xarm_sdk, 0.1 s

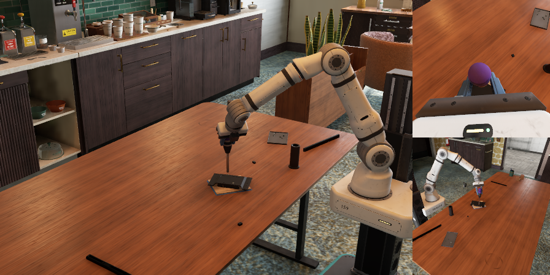R 328 -492 178, -35 -50 -79, -84 55 2, 37. Base. Camera 1685 611 930, -69 -62 -39, -67 74 0
arm.set_servo_cartesian([327.9, -492.5, 178.0, 178.2, -37.7, -122.0])
arm.set_gripper_position(288)
base.move(0.0, 0.0, 0.0)

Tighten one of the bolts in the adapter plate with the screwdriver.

arm.set_servo_cartesian([327.5, -488.3, 179.6, 179.4, -38.8, -123.1])
arm.set_gripper_position(7)
